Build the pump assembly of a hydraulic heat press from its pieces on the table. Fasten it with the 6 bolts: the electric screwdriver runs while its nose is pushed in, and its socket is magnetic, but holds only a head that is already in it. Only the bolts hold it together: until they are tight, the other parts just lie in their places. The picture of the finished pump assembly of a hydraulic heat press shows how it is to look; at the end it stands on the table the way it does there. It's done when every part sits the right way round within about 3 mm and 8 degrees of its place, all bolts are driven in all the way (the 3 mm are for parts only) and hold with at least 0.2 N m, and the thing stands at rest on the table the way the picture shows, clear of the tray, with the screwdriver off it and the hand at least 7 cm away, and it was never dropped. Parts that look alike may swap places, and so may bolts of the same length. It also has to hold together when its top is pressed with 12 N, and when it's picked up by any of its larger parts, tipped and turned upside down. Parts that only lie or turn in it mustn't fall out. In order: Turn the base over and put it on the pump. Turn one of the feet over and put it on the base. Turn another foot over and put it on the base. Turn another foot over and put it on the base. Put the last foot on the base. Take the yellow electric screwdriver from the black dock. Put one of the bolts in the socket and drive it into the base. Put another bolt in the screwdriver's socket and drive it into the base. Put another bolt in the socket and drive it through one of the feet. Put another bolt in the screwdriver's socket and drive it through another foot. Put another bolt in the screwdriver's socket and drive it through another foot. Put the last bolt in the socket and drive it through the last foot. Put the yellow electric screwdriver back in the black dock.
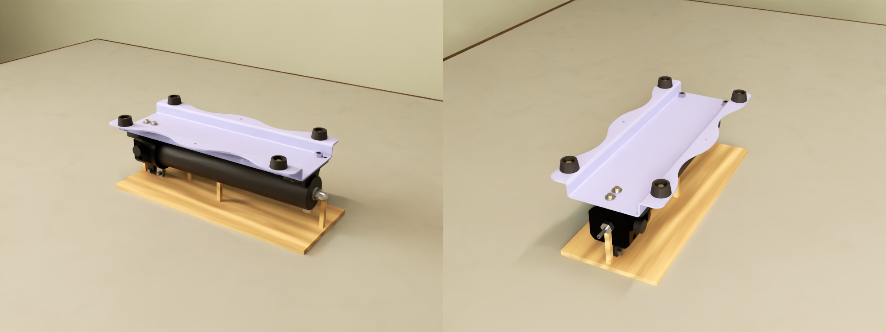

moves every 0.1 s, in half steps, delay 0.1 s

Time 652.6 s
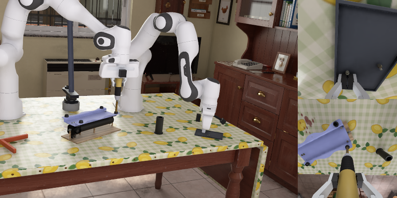C515 R473612704499600500589501545031e363517724 L592672731495600500490500400002e534533772

hold
hold
hold
hold
hold
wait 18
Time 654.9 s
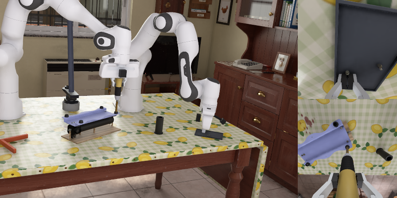C515 R473612704499600500589501545031e363517724 L592672732495600500490500400002e534533772

hold
hold
hold
hold
hold
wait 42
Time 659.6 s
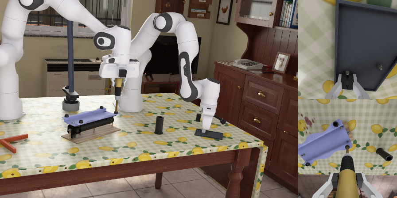C515 R473612704499600500589501545031e363517724 L592672732495600500490500400002e534533772

hold
hold
hold
hold
hold
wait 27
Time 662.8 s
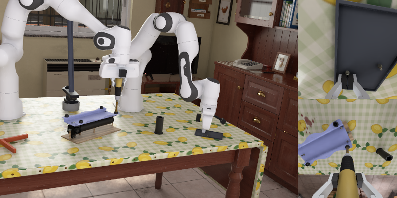C515 R473612704499600500589501545031e363517724 L592672732495600500490500400002e534533772

hold
hold
hold
hold
hold
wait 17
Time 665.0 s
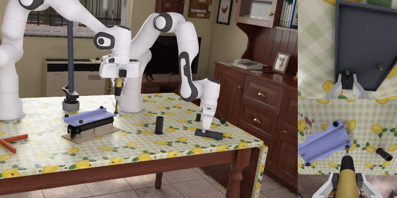C515 R473612704499600500589501545031e363517724 L592672732495600500490500400002e534533772

hold
hold
hold
hold
hold
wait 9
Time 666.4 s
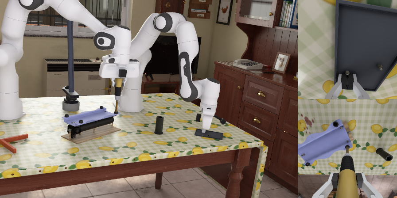C515 R473612704499600500589501545031e363517724 L592672732495600500490500400002e534533772

hold
hold
hold
hold
hold
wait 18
